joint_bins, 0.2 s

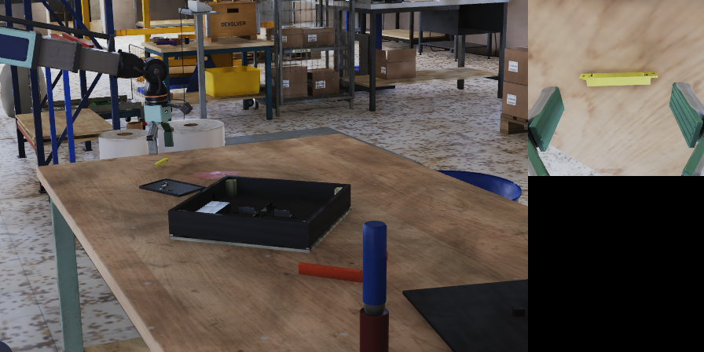R joints 5 77 88 88 -2 -75 -143, 675 -62 42, 4 -2 -100, -66 -75 -1, 91. Torso joints 685. Base. Camera 24 -2450 583, 36 90 -25, 92 -38 -2

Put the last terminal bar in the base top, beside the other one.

123 124 120 120 110 150 140 241 128 128 128 128
